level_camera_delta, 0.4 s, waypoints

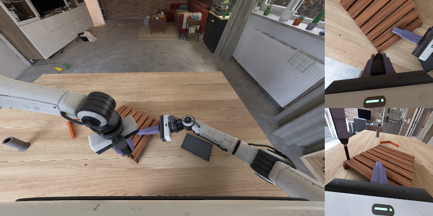R -117 531 274, -95 33 -2, -3 0 100, 0. L -142 443 152, 0 100 0, 82 0 57, 29. Base. Head 0 50. Camera 582, 0 77 64, 100 0 0

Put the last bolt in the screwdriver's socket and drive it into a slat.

R501507500500500498501 L499505500500500500471
